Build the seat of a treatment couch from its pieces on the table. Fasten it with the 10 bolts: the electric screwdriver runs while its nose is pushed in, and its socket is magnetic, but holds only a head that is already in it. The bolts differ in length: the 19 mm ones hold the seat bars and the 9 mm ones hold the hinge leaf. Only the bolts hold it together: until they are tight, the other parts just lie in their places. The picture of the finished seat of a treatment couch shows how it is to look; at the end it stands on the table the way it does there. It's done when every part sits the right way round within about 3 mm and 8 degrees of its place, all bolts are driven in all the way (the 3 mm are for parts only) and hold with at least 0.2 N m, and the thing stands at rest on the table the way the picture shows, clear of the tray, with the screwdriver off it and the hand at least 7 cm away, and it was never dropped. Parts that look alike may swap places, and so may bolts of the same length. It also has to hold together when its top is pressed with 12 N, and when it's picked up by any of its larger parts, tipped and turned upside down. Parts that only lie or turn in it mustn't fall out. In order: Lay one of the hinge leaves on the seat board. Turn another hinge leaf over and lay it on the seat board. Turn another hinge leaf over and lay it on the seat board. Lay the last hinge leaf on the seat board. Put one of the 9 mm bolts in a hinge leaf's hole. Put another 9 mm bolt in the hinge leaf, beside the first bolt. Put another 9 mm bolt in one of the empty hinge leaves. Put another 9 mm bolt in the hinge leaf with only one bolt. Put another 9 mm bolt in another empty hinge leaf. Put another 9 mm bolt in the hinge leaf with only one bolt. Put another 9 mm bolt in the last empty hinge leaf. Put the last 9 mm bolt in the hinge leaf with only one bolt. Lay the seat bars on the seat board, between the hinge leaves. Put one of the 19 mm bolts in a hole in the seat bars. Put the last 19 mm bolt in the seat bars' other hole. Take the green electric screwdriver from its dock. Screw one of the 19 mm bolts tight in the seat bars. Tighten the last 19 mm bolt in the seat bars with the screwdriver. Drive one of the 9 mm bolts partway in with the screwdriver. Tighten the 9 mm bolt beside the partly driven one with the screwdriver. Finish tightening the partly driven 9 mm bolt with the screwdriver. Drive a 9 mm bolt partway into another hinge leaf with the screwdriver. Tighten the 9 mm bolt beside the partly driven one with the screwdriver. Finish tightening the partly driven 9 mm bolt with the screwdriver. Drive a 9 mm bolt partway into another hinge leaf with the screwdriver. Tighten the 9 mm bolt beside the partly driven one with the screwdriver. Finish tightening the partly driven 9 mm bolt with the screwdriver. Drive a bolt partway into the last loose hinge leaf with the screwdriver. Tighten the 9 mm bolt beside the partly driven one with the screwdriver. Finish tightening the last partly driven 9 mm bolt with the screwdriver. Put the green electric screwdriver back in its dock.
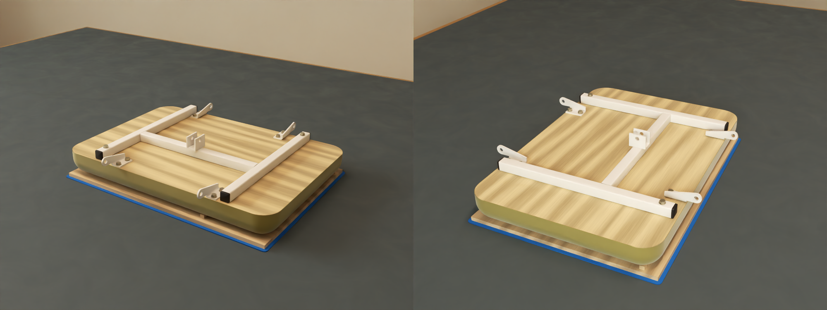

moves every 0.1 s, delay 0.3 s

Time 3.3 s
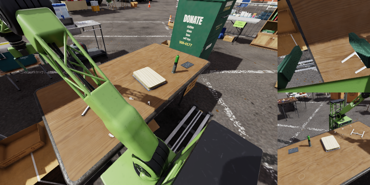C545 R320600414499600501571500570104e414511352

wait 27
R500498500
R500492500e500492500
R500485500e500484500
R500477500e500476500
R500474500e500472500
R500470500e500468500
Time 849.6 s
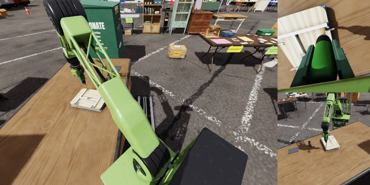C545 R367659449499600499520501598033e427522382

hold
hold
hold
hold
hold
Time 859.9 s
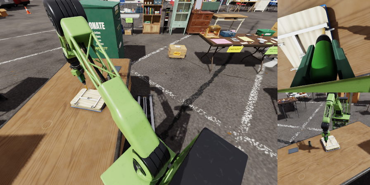C545 R367659449499600499520501598033e427522383

hold
hold
hold
hold
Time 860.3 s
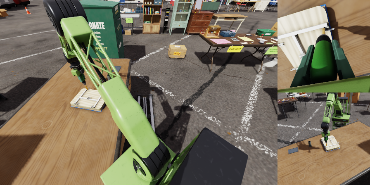C545 R367659449499600499520501598033e427522383

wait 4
R500499501
R500498500
hold
R499498499
R499499500
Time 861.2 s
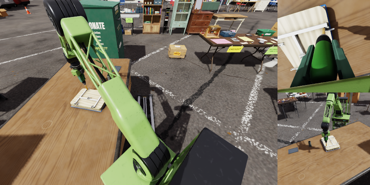C545 R367659449499600499520501598033e427522383

hold
R500500500
R500501500
hold
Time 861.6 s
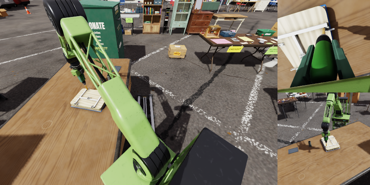C545 R367659449499600499520501598033e427522383

hold
hold
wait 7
R500499500
R500498500
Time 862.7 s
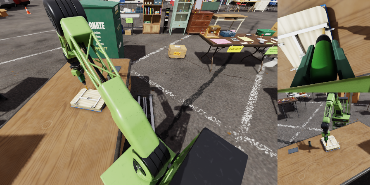C545 R367659449499600499520501598033e427522383

hold
R499498500
hold
R499499499
R500500499
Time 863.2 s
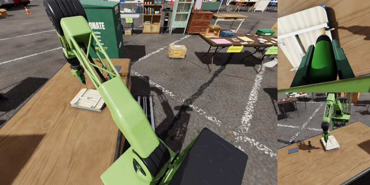C545 R367659449499600499520501598033e427522382

R500501500
hold
hold
hold
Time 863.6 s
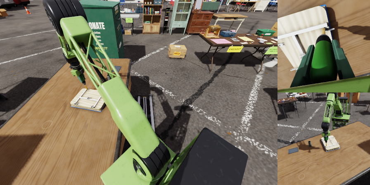C545 R367659448499600500520500598033e427522382

hold
hold
hold
hold
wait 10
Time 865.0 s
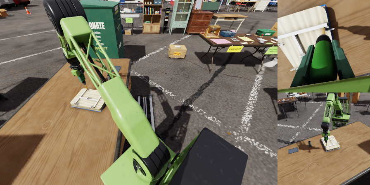C545 R367659449499600499520501598033e427522383

hold
hold
hold
hold
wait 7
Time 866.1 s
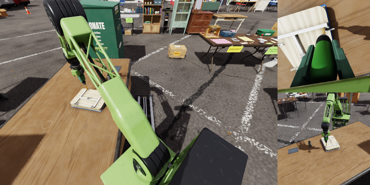C545 R367659449499600499520501598033e427522382

hold
hold
hold
hold
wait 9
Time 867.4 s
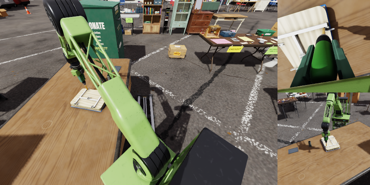C545 R367659449499600499520501598033e427522382

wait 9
R500502500
R501503500
R500504500
hold
R500504500
hold
hold
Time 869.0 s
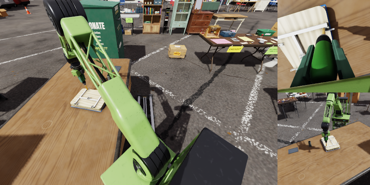C545 R367660449499600499520501598033e427522383

hold
R499503500
hold
hold
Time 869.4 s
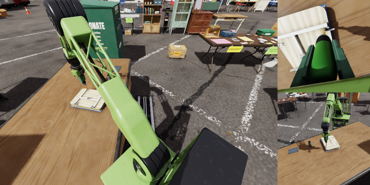C545 R367660449499600499520501598033e427522383

R500503500
hold
hold
hold
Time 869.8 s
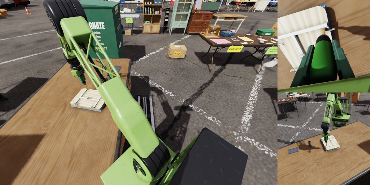C545 R367660449499600499520501598033e427522383

hold
hold
hold
hold
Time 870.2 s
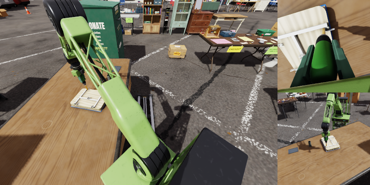C545 R367660449499600499520501598033e427522383

hold
hold
hold
hold
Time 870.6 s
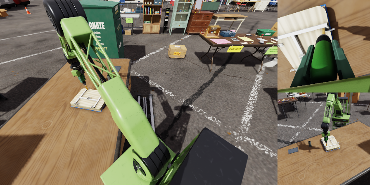C545 R367660449499600499520501598033e427522383

hold
hold
hold
R500501500
